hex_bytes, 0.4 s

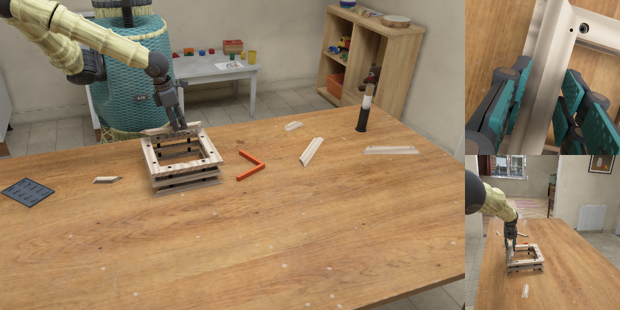R -187 668 1253, 24 97 9, 34 0 -94, 32. Base. Camera 816, 1 54 84, 100 -1 0

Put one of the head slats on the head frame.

7ED75F874800800800BC7800800800
